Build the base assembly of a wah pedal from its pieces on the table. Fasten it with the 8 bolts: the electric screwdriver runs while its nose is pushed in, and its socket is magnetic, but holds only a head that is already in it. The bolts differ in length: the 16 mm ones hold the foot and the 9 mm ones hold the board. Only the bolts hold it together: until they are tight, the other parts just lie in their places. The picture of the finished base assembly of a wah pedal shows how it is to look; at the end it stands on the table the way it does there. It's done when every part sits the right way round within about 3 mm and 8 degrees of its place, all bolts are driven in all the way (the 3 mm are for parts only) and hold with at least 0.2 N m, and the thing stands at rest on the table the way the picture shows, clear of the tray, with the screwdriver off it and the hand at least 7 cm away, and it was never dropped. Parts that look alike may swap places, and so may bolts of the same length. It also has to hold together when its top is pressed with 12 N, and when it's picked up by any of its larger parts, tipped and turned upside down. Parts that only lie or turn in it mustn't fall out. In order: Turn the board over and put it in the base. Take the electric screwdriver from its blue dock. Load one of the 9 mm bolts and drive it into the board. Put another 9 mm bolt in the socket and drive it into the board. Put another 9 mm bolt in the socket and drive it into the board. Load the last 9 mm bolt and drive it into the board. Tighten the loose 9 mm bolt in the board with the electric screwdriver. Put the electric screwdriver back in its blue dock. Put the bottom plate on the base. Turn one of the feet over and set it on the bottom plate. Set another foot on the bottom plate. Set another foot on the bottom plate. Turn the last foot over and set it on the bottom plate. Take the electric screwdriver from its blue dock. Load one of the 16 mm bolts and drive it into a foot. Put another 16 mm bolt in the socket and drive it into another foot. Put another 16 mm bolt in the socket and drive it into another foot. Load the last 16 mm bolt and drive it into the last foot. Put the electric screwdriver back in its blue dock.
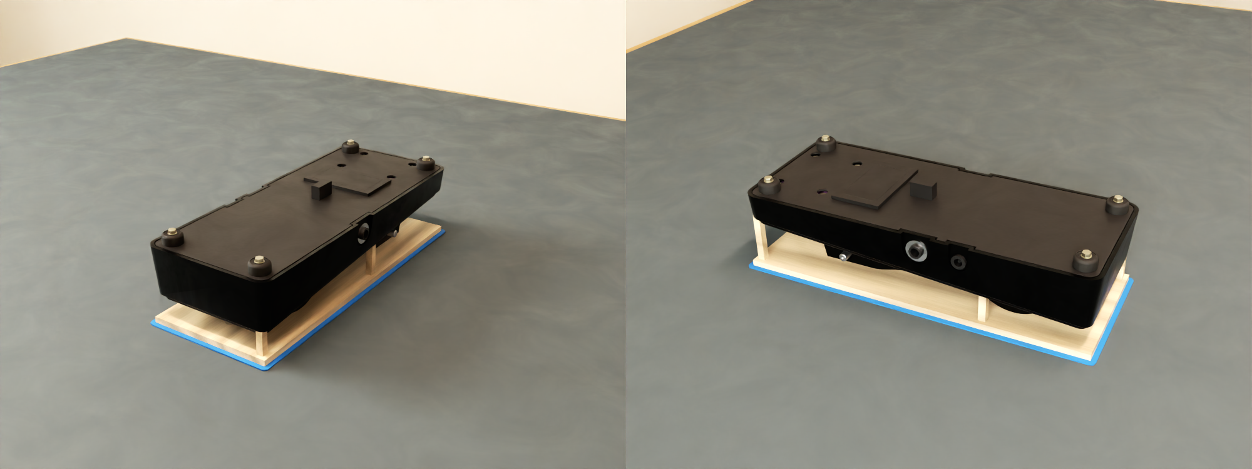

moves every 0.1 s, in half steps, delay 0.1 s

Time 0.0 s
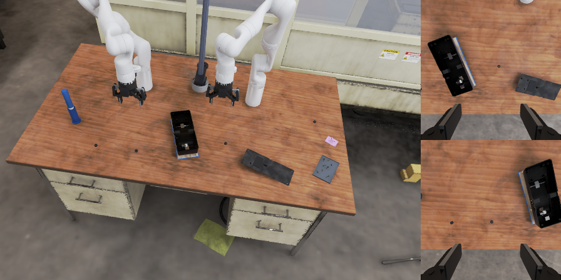C551 R427771517499600500599501488085e386682584 L530766517500600500599500488085e584673573

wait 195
L510502501500492500500
L524508502500482500497
L546516503500466500500
L566524507500452500504
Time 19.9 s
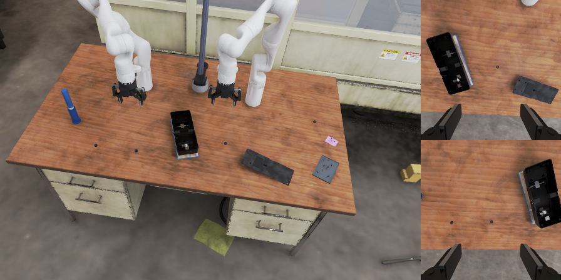C551 R427771517499600500599501488085e386682584 L535767518500600500600500501081e585672576

L580528508500442500500
L584530508500438500500
L588530508500436500500
L590530508500434502495
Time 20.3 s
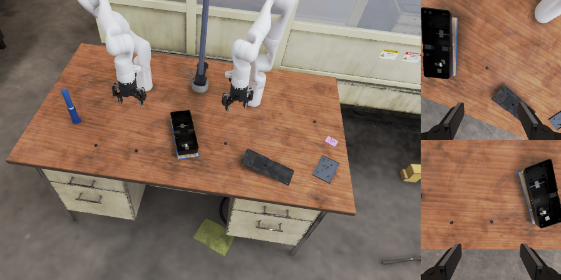C551 R427771517499600500599501488085e386682584 L552774520500600501590499544079e587669585

L590530508500434500500
L590532508500434500500
L587532510500436500500
L585532510500436500495
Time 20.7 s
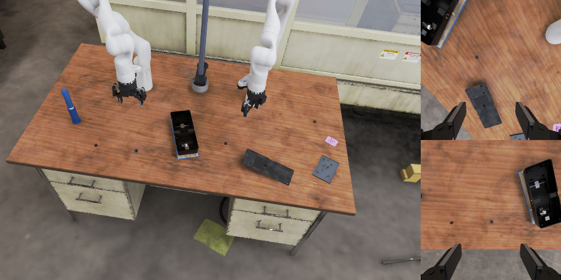C551 R427771517499600500599501488085e386682584 L568780522500600501564500577074e588669590

L585532510500436500500
L585530510500434500500
L585526510498434498500
L587526510500436498495
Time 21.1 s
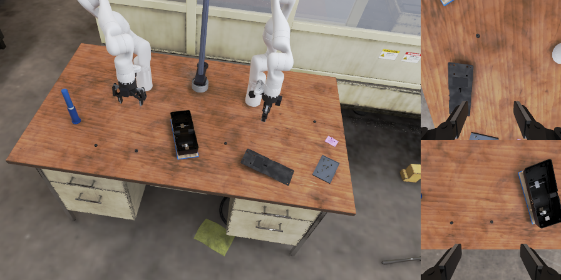C551 R427771517499600500599501488085e386682584 L588787524499600500515500599069e589668592

L590528508500436500500
L588532506500436500500
L588532506500436498500
L588530508500436498496
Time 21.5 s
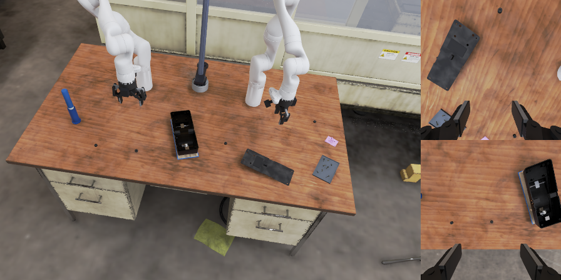C551 R427771517499600500599501488085e386682584 L607793526499600500469499595064e592669589

L590530508498434498500
L588530506498434500497
L588530504500436500500
L588528504500436498497
